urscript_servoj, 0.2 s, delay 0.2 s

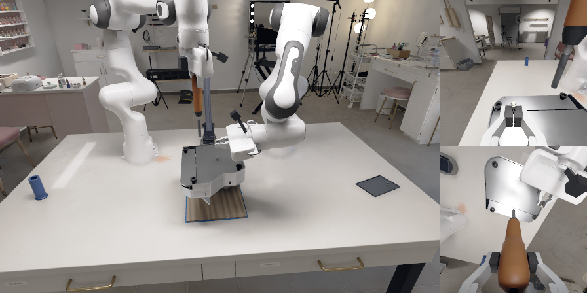R joints 27 -15 13 113 4 81 -72, 422 -42 473, -1 0 -100, 94 35 0, 35. L joints -26 10 47 136 99 67 34, 499 19 285, 0 -99 -11, -100 0 0, 2. Camera 1289 -27 695, -88 6 -47, 7 100 -2
servoj([0.4697, -0.2538, 0.2183, 1.9776, 0.0619, 1.4182, -1.2567]) # right
rq_move(145) # right
servoj([-0.4507, 0.1752, 0.8231, 2.3821, 1.7331, 1.1691, 0.5991]) # left
rq_move(250) # left

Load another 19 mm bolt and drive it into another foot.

servoj([0.4807, -0.0032, 0.2190, 1.6159, 0.0076, 1.5319, -1.4729]) # right
rq_move(176) # right
servoj([-0.4509, 0.1754, 0.8229, 2.3819, 1.7324, 1.1700, 0.5991]) # left
rq_move(255) # left
